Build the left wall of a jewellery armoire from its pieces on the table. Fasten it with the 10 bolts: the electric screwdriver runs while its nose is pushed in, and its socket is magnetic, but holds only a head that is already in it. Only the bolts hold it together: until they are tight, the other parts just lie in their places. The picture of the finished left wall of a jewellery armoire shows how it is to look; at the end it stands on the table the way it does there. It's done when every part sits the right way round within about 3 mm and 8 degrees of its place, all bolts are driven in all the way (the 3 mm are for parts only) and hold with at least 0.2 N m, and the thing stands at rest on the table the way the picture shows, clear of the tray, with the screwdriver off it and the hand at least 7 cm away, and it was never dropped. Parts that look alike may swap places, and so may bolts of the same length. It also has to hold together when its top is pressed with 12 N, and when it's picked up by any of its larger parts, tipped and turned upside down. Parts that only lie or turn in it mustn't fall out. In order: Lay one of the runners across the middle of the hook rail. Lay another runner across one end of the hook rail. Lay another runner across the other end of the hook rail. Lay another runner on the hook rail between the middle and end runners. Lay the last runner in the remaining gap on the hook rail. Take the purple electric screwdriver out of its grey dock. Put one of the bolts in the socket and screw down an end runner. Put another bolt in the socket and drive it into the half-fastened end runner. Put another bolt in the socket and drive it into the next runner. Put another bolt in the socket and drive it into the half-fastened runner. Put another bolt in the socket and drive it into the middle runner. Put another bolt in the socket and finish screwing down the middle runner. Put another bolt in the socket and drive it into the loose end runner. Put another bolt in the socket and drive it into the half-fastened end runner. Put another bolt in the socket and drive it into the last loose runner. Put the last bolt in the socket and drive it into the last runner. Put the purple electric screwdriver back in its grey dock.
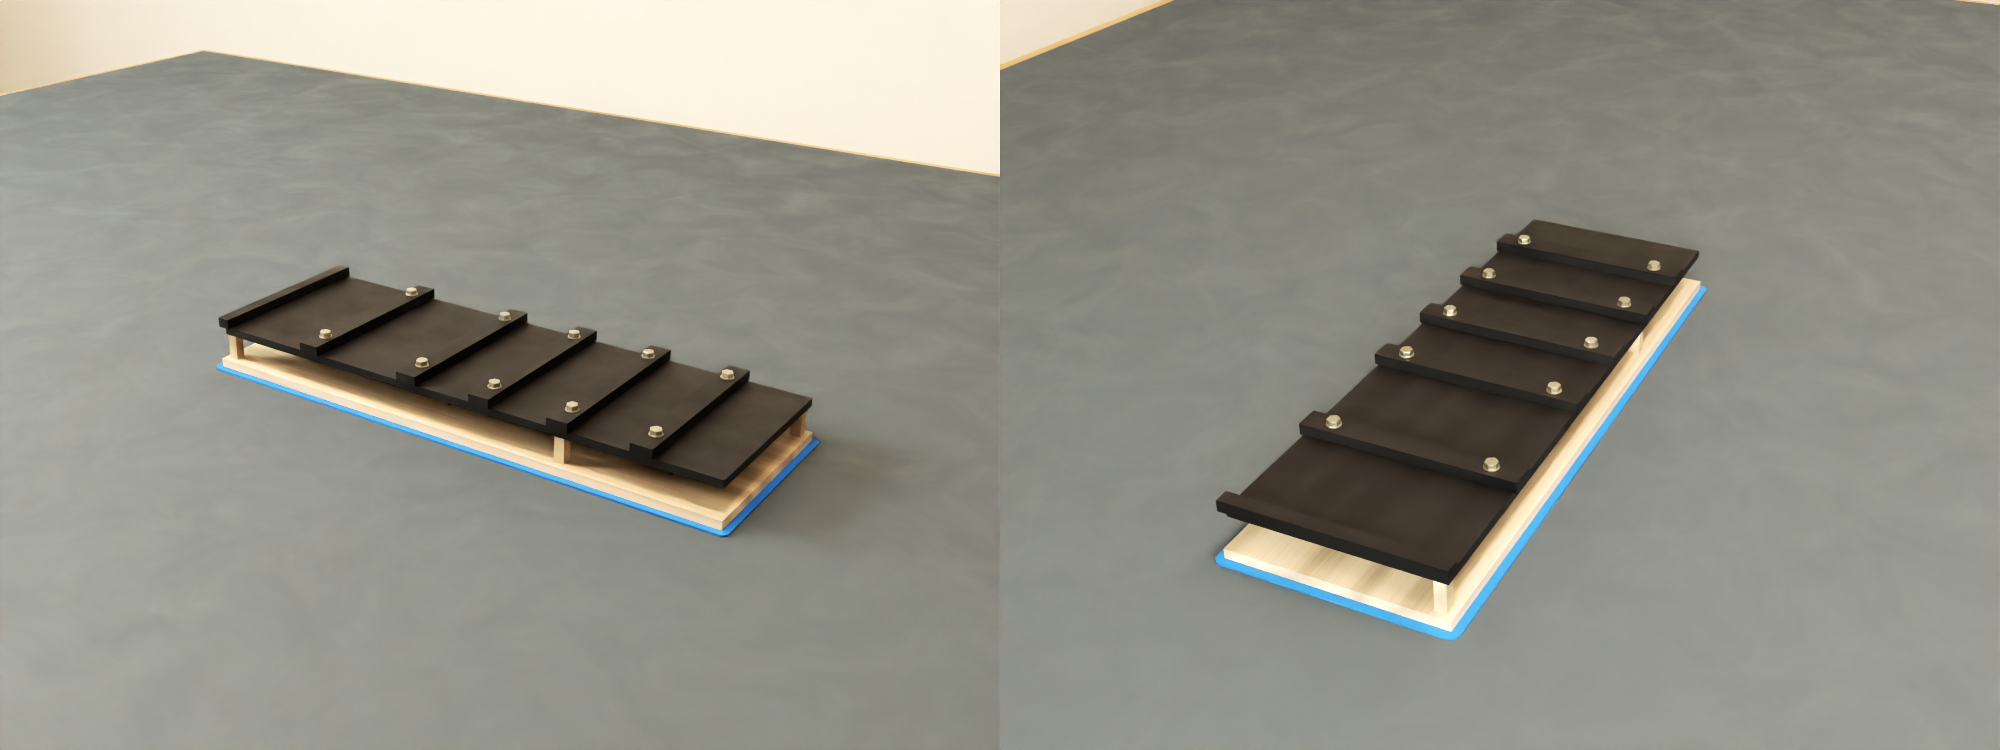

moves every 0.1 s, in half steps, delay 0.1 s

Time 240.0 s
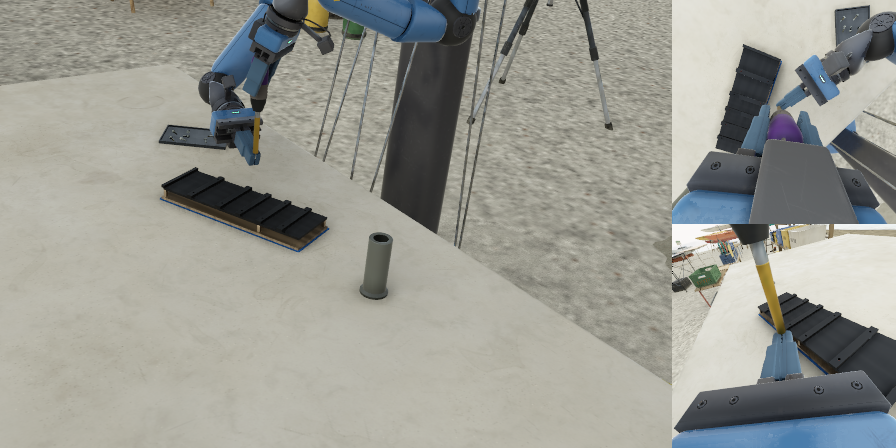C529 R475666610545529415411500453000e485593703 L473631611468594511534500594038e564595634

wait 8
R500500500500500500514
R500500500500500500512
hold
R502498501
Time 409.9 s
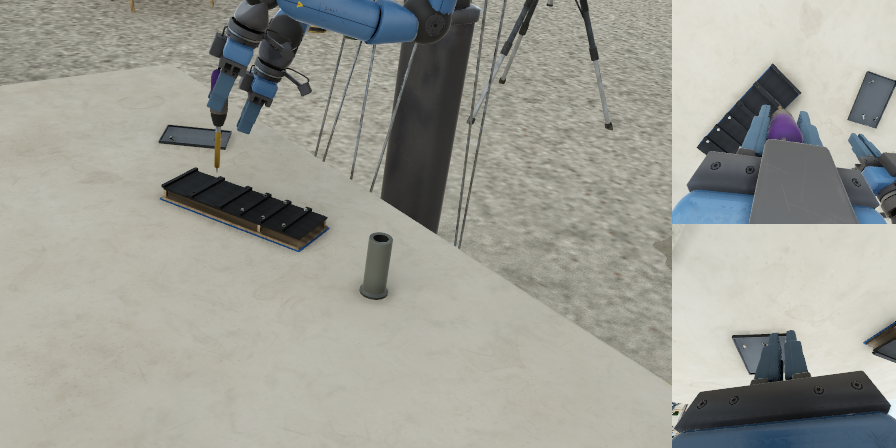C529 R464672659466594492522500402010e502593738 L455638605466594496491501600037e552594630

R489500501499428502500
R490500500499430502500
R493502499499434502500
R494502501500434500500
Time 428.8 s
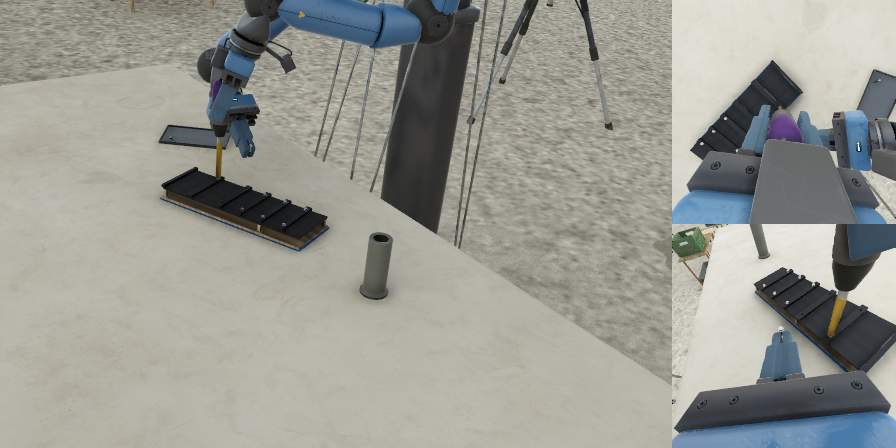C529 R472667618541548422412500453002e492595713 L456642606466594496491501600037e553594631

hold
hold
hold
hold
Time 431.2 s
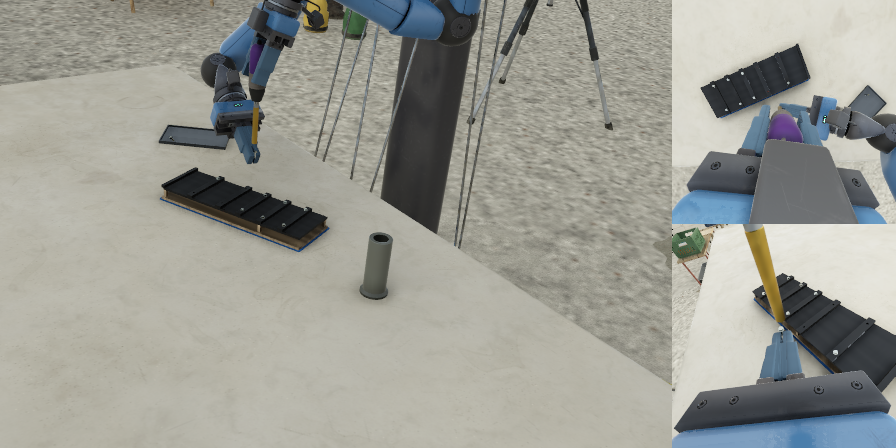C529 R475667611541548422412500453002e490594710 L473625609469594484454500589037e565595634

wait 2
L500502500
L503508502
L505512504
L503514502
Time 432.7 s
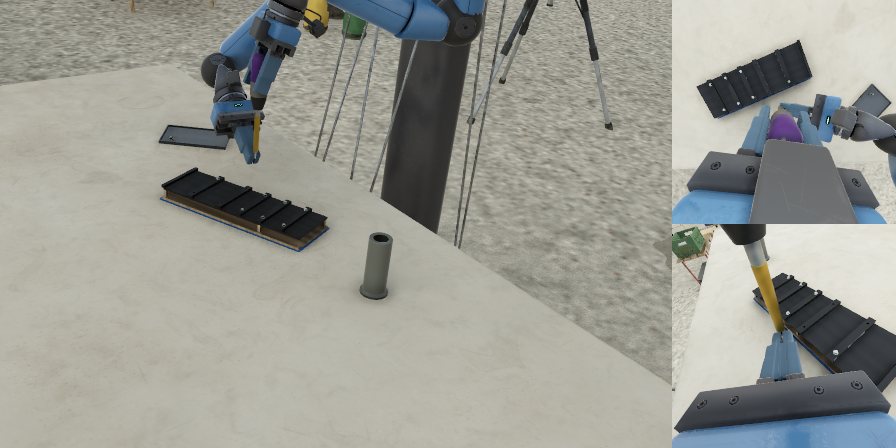C529 R475667611541548423412500453002e490594710 L474629609469594484454500589037e567595635

L497500500
L497500500
L498498499
L501498498
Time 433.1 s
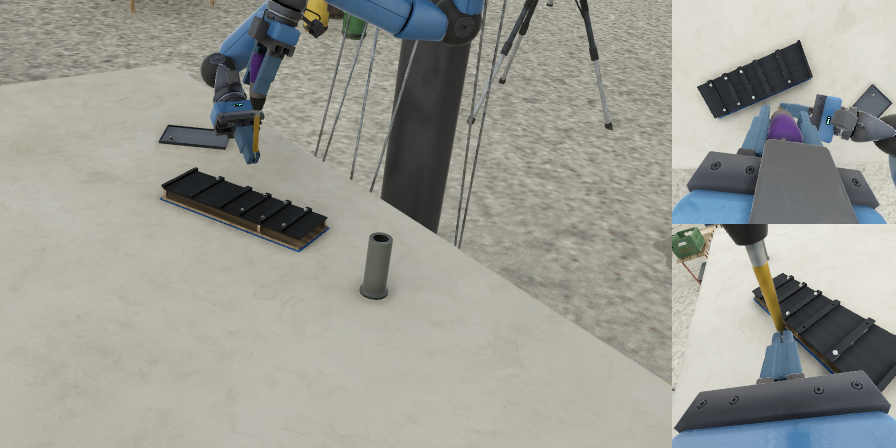C529 R475667611541548423412500453002e490594710 L473630609470594483454501589037e567595634

R502498501 L503498500
hold
L502500501
hold
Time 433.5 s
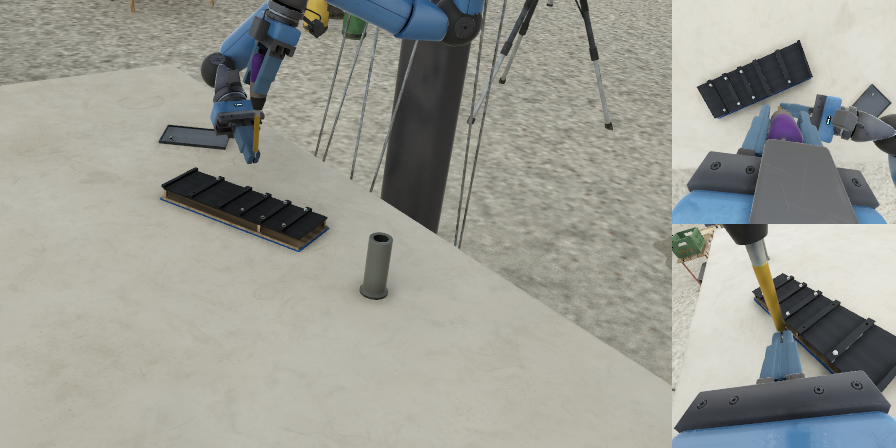C529 R475667611541548422412500453002e490594710 L473629609469594484454500589037e567595634

L499500502
hold
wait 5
L500498500500502500500
L502498501500510500500
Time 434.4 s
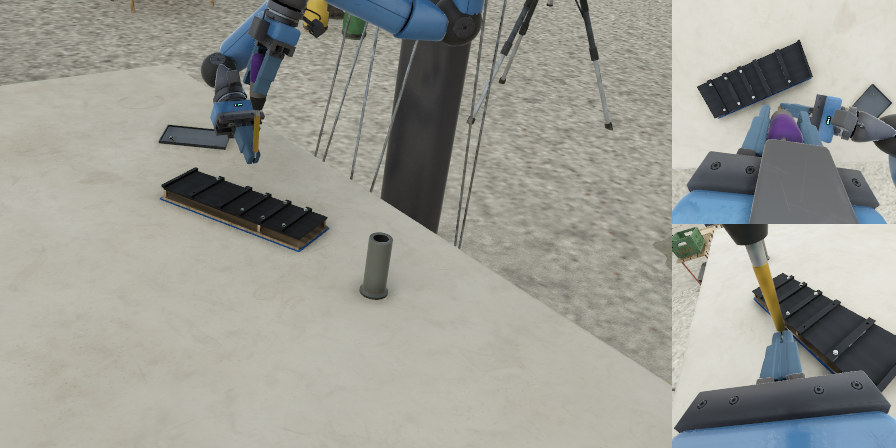C529 R475667611541548422411500453002e490594710 L473630609470594484454501589037e567595634

L500500503500522500500
L500500503500532500500
L500500503500536500500
L500498503500536500500
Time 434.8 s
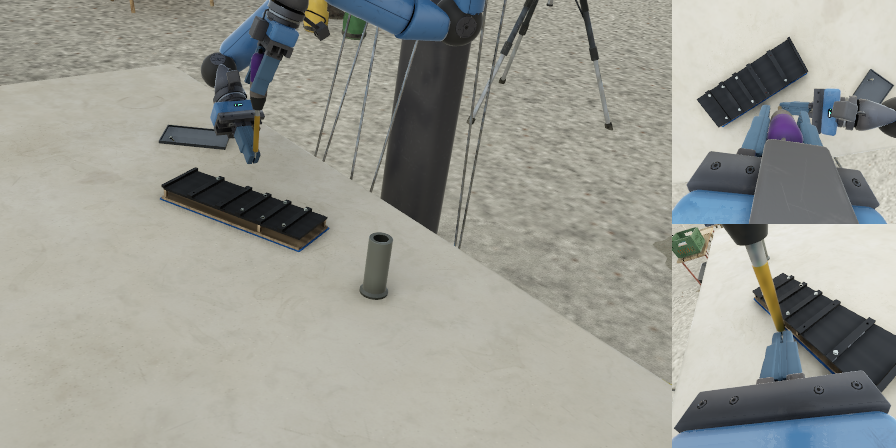C529 R475667611541548422412500453002e490594710 L473630610467594490472501596037e567595635

L502498504500536500500
L502500504500538500500
L502500504500538500500
L502498504500536500500
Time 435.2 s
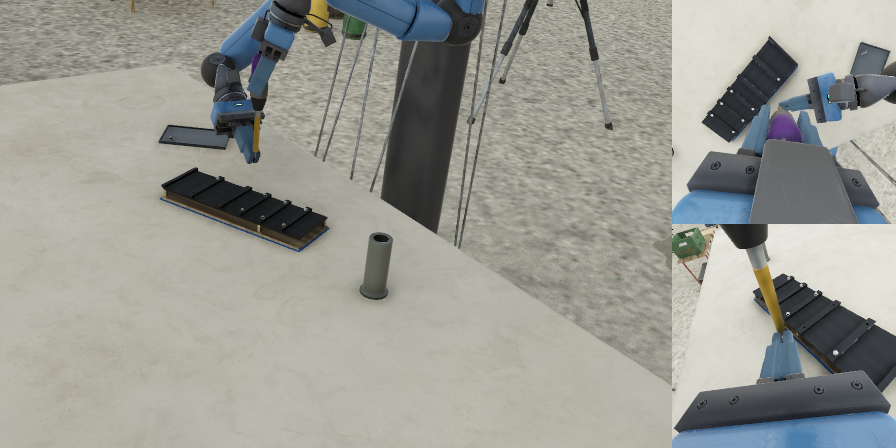C529 R475666611541548422412500453002e490594710 L473630610465594499500501600037e567595635

L499496504501534498500
L499498502501514498500
L500500500501492498500
L500500500500488500500
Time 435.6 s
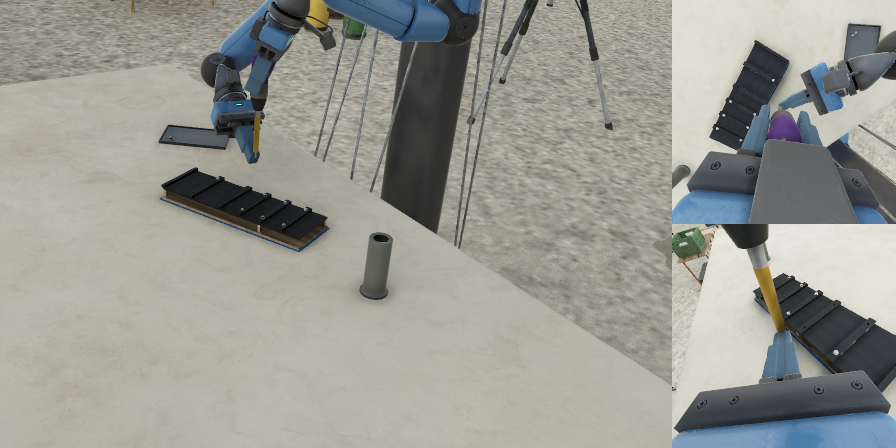C529 R475667611541548423412500453000e490594710 L473630610466594505516501599037e566595635

hold
hold
hold
hold
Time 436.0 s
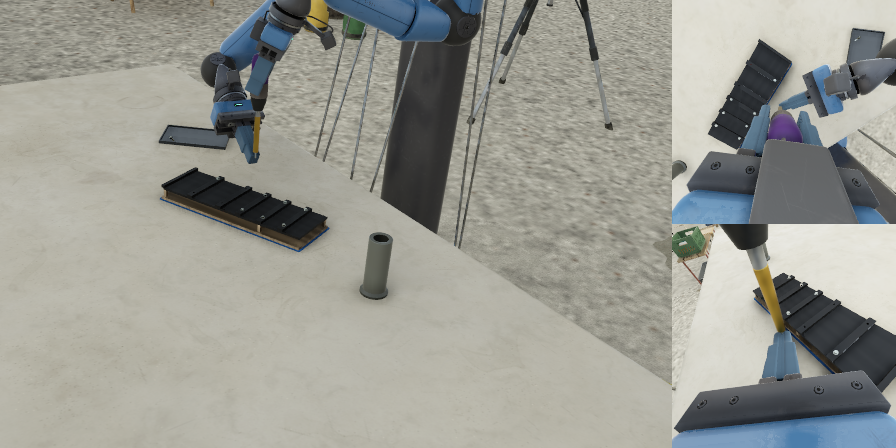C529 R475667611541548423412500453000e490594710 L473630611466594503512501599037e567595635

hold
hold
hold
L500498500501490498500
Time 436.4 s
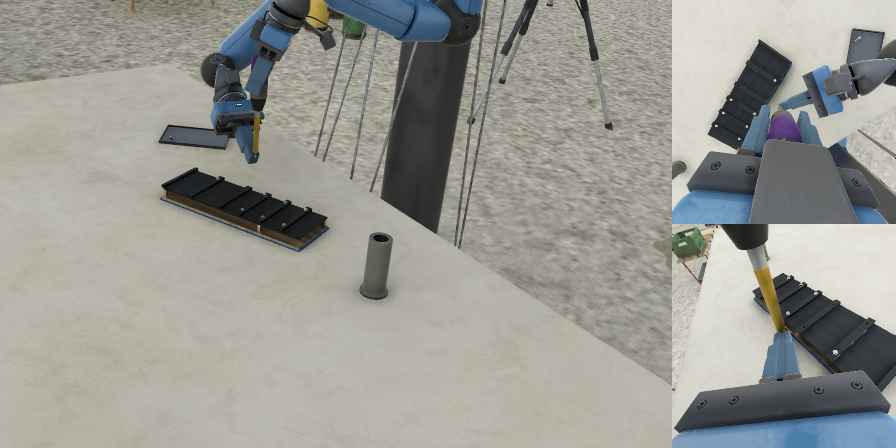C529 R475667611541548423412500453000e490594710 L473630610465594503512501599037e566595635

L498498499501474498500
L498498499502464501500
L500498500502462501500
L502498501
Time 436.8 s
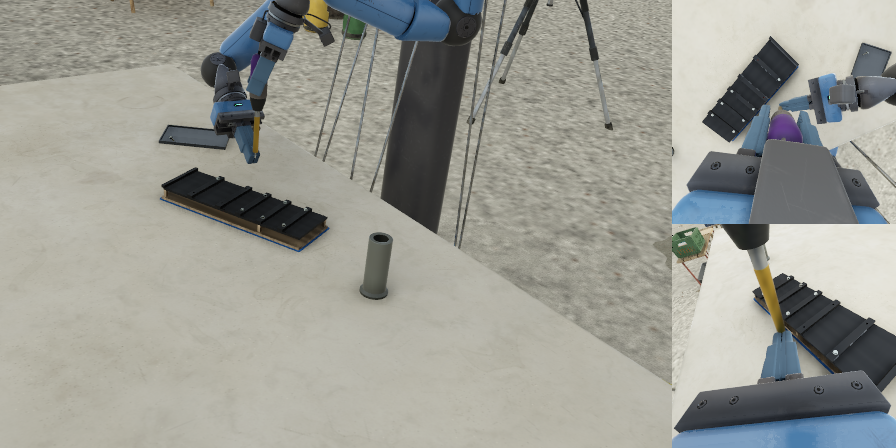C529 R475667611541548422412500453001e491594710 L473630610466594496492501600037e567595635

L500500503502504501500
L500500503502512501500
hold
hold
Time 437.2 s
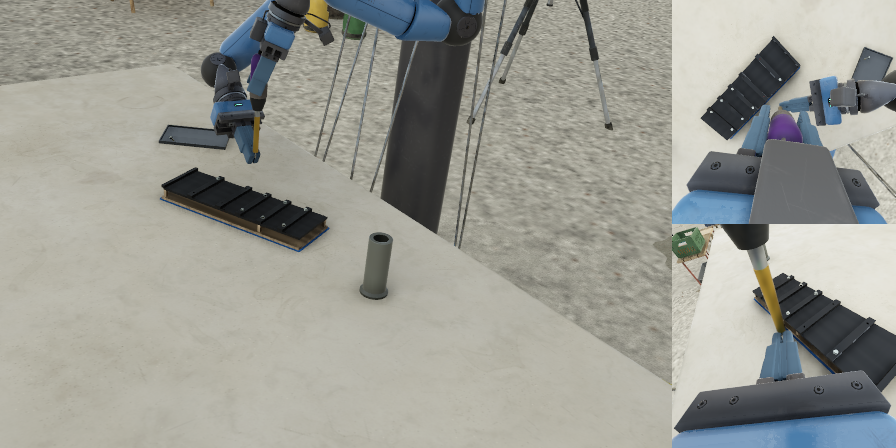C529 R475667611541548422412500453002e490594710 L473630610466594496491501600037e567595635

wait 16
R500500500500500500514
R500500500500500500510
hold
hold
hold
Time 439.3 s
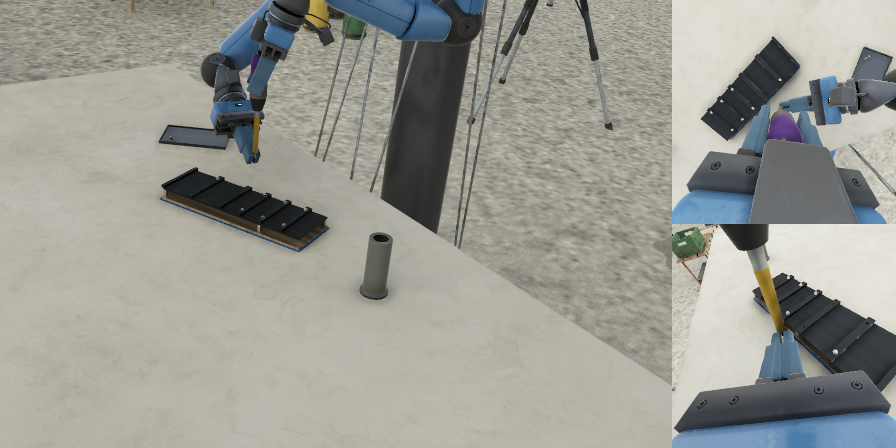C529 R475667611541548423412500453010e490594710 L473630610466594496491501600037e567595635

hold
R495494509
R488484526
R479480540503488502514
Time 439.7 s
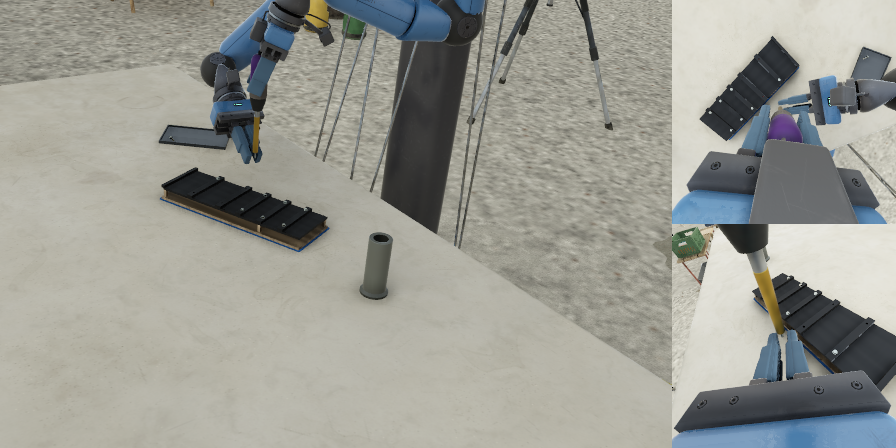C529 R474666611541548423412500453012e491594710 L473630610466594496491501600037e567595635

R474486550509464507500 L502498501
R472494552516446512500 L494500495
R474502546518438516500 L479504484
R475506542517434518500 L462508468
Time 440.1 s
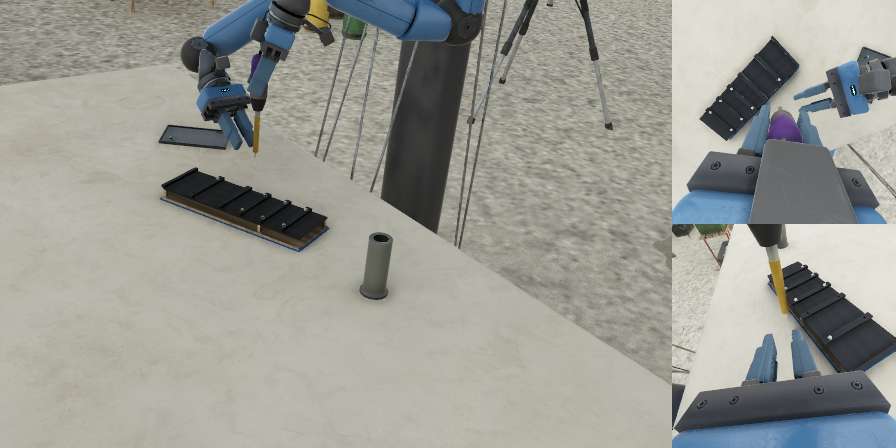C529 R469663622554555437424499434026e487594709 L473630610465594496491501600037e567595635

R474508540515432519500 L447512454
R474508540513432523500 L438514447
R471506541510430523500 L432512445
R470506542507430523500 L436508448
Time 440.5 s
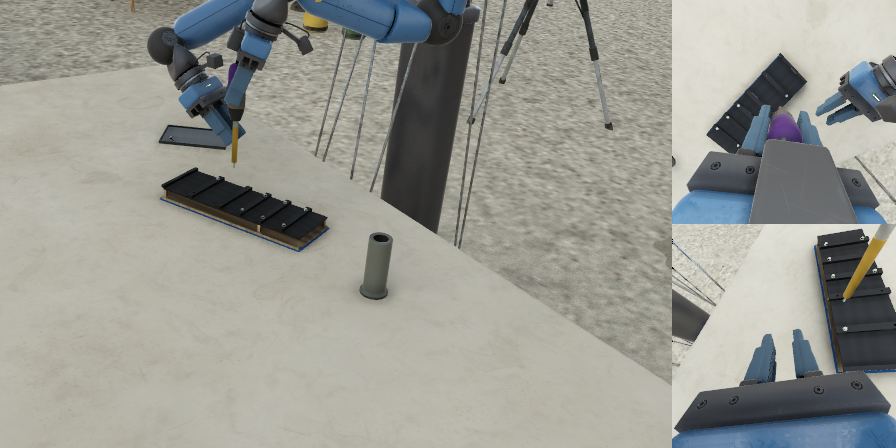C529 R464665630567570474464499407026e475590697 L462633601466594497491500600037e555595631

R468506541503432522500 L446508456
R467506540498430522500 L457510467
R465504539497430520500 L467510474
R465504539497430518500 L481508485
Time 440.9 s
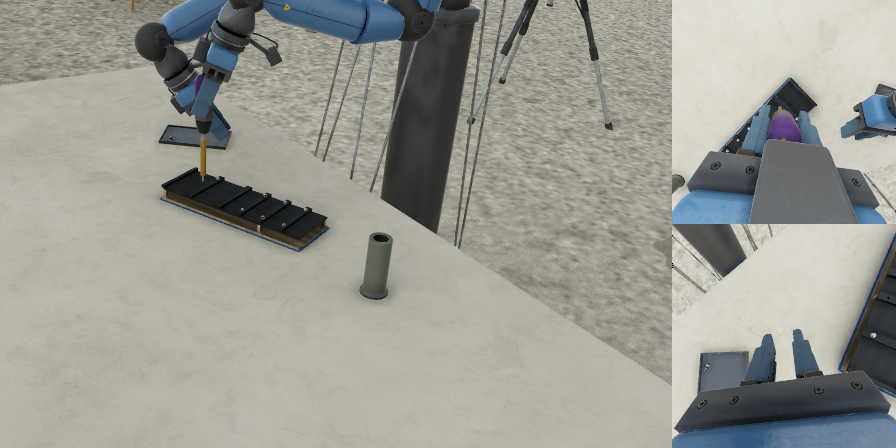C529 R456666639558581509516499401026e470585689 L449636591466594497491500600037e542592625

R463506535495430516500 L494502495
R463506535493430512500
R463506535491430511500
R461506533491430508500
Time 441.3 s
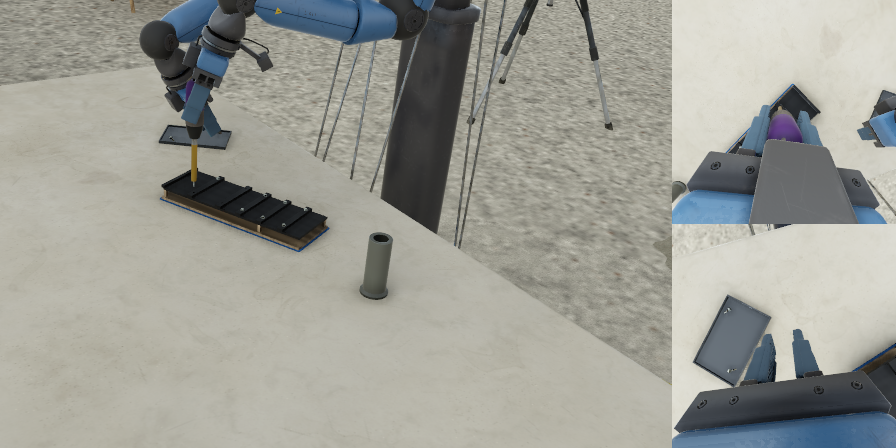C529 R448668647538587531563500423026e472585687 L447638589466594496491501600037e540591623

R464508533492430507500
R463510532494430505500
R463512532493430502500
R461512531493430502500
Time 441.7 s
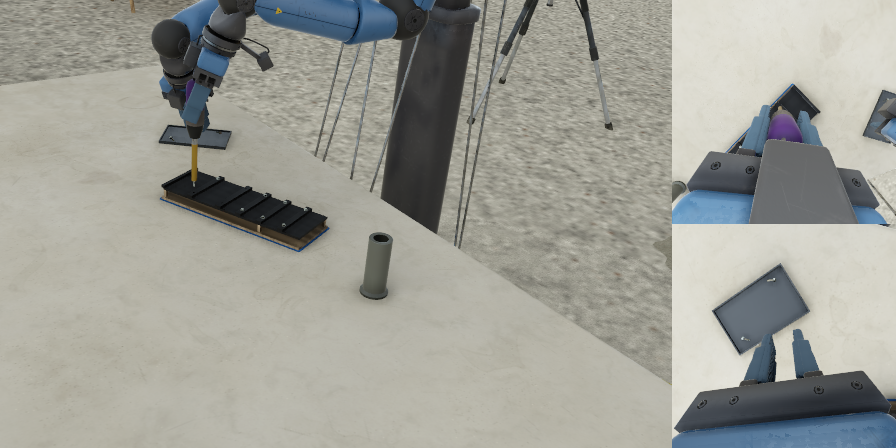C529 R440670654514591539594500466026e476588691 L447638589466594496491501600037e540591623

R462512529494428501500
R464510527494428501500
R464510527496430499500
R464510523497432500500
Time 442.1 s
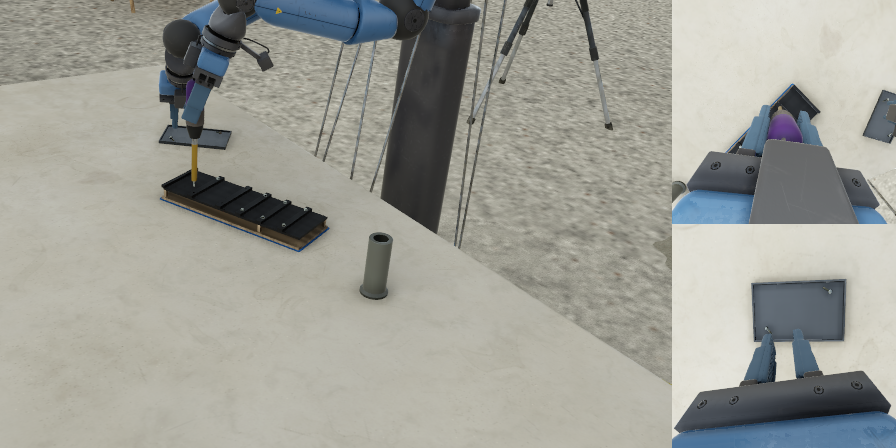C529 R431672661493593537598500519026e481591699 L447638589466594496491501600037e540591623

R467512520496436499500
R474520518496450499500
R487530510497470500500
R496528505500488500500
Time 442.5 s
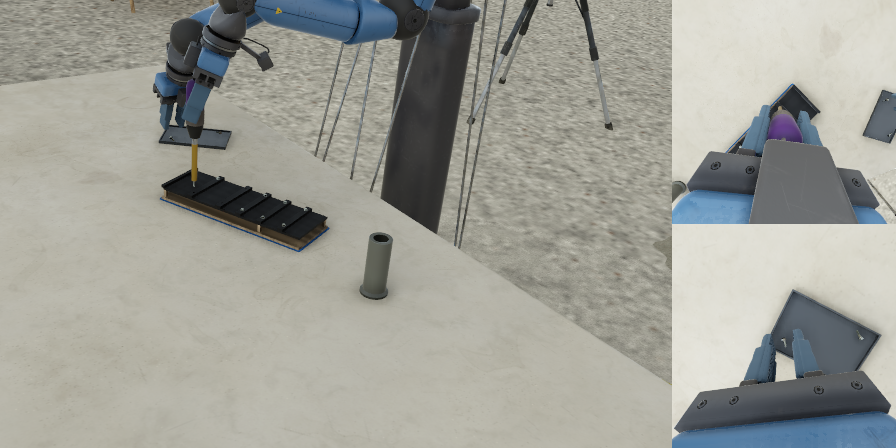C529 R424675665479594527579500561026e486593706 L447638589466594496491501600037e540591623

L500498500
hold
hold
hold
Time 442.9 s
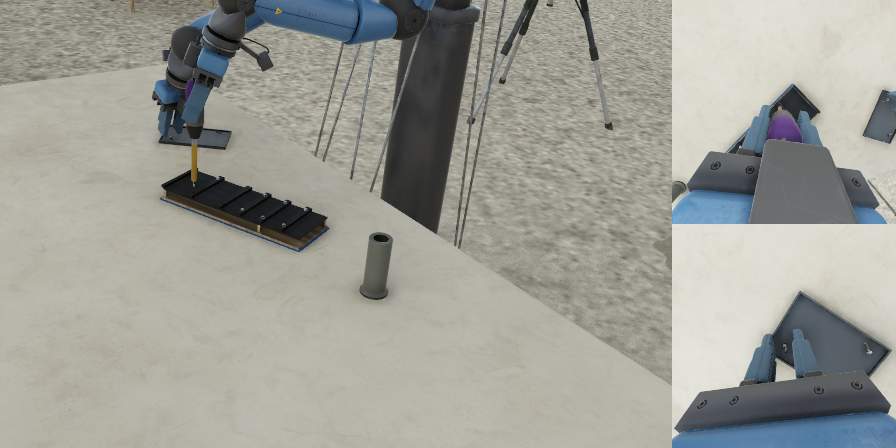C529 R423679666477594526576500565026e485593706 L447638589466594496491501600037e540591623

hold
R500500500
hold
hold
hold
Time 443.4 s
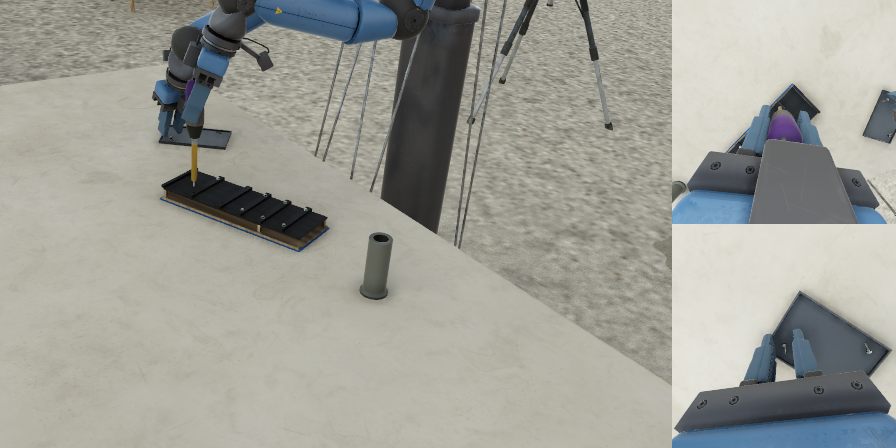C529 R424679666477594526576500565026e485593706 L447638589466594496491501600037e540591623

hold
hold
hold
hold
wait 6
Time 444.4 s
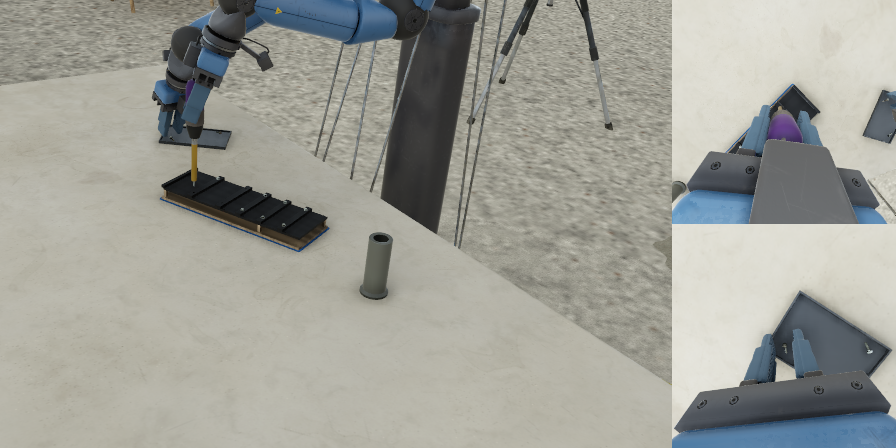C529 R423679666477594526576500565026e485593706 L447638589466594496491501600037e540591623

hold
hold
hold
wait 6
L500500500
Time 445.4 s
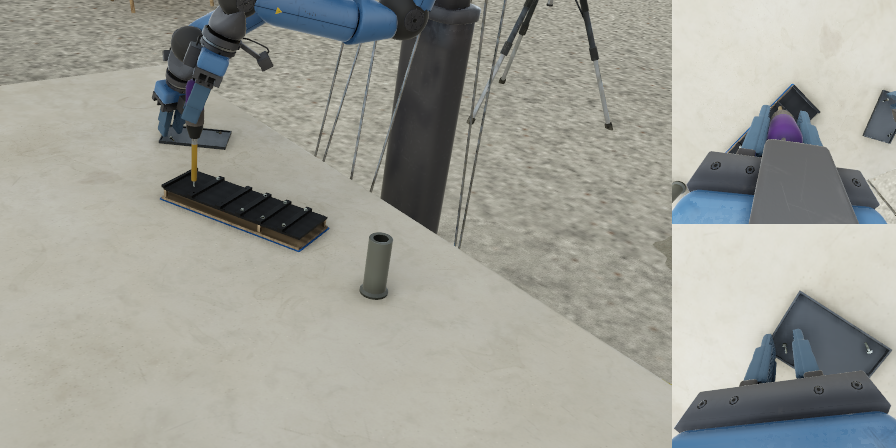C529 R423679666477594526576500565026e485593706 L447638589466594496491501600037e540591623

L500504500
L500508500
L500508500
L500508500
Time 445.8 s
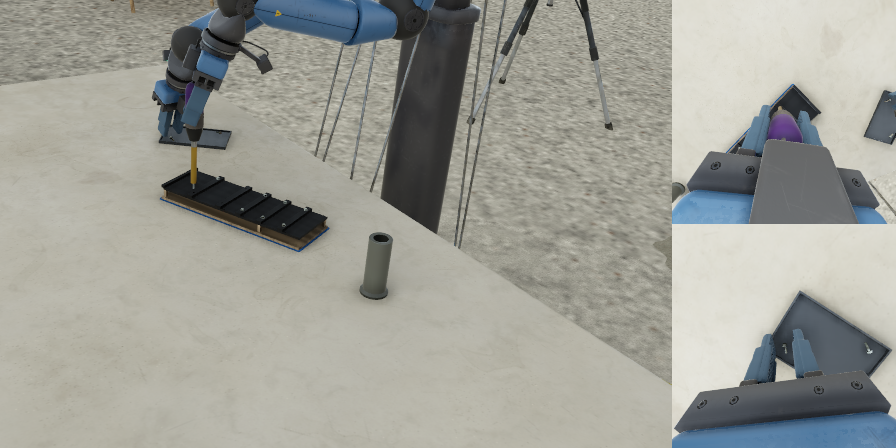C529 R423679666477594526576500565026e485593706 L446639589466594496491501600037e539591623

L502506501
L502504501
L502502501
L502500501
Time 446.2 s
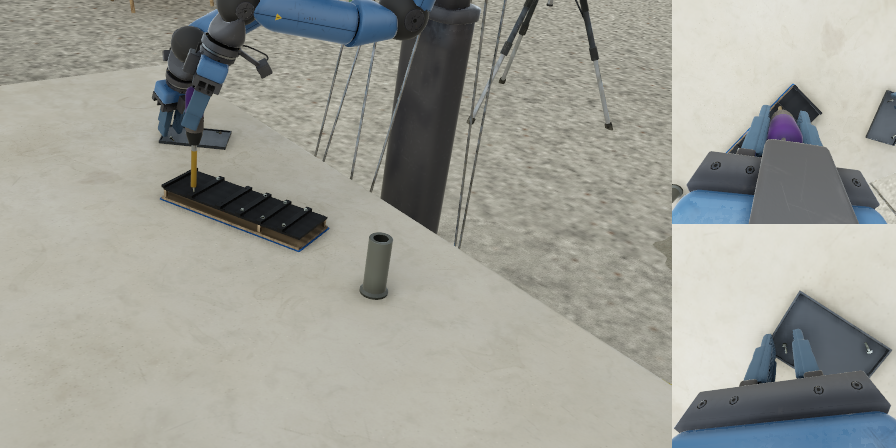C529 R423679666477594526576500565026e485593706 L446641589466594496491501600037e540591623

L502500501
L500500503
L502500501
L502502501
